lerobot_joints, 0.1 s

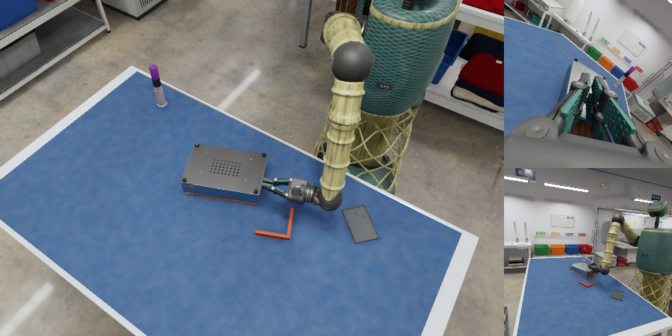R joints 119 -10 7 104 105 87 -33, 682 -319 926, -3 -99 -13, -95 -1 32, 6. Torso joints 642. Base. Camera 1462 -102 2132, -56 -20 -81, -32 95 -1
{"j1.pos": 119.5, "j2.pos": -9.6, "j3.pos": 6.6, "j4.pos": 104.0, "j5.pos": 104.7, "j6.pos": 87.1, "j7.pos": -33.1, "grip.pos": 5, "t1.pos": 641.7, "forward.pos": 0.0, "left.pos": 0.0, "turn_left.pos": 0.0}

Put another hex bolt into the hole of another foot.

{"j1.pos": 118.8, "j2.pos": -8.9, "j3.pos": 4.3, "j4.pos": 101.8, "j5.pos": 107.6, "j6.pos": 88.2, "j7.pos": -23.8, "grip.pos": 0, "t1.pos": 641.7, "forward.pos": 0.0, "left.pos": 0.0, "turn_left.pos": 0.0}
